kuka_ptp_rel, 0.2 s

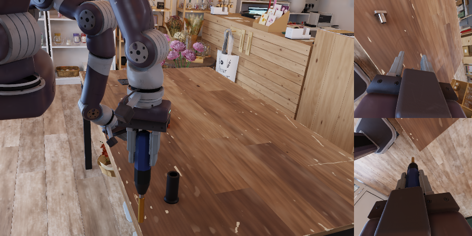R joints 42 13 30 111 1 26 -102, 299 -404 1071, 0 0 -100, 86 -50 0, 33. L joints -45 66 30 99 52 -58 59, 412 48 877, 73 22 -65, 64 -57 52, 46. Torso joints 855. Base. Camera 121 -975 1426, 36 84 -40, 93 -37 7

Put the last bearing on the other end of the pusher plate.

R: GRIP(22.5)
L: PTP_REL {A1 -0.85, A2 2.60, A3 0.62, A4 -4.62, A5 7.70, A6 -1.73, A7 11.69}
